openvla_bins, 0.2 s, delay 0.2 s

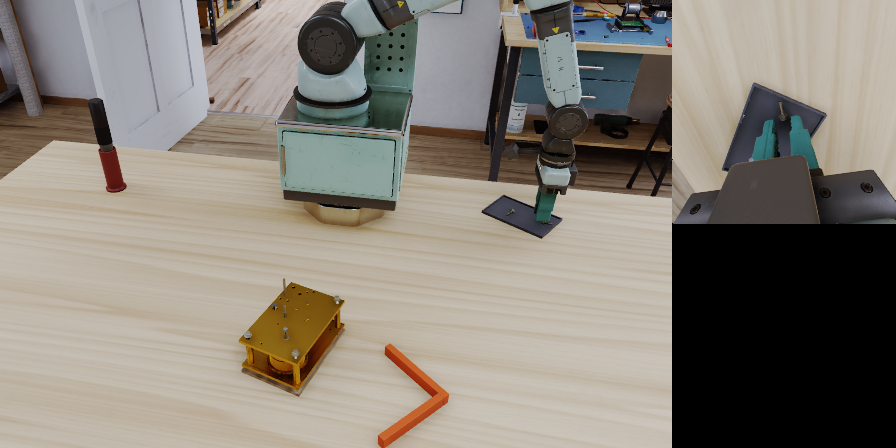R 446 -26 1256, -1 83 56, -14 56 -82, 18. Camera 719, 0 -83 -56

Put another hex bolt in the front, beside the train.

127 128 128 128 128 128 48
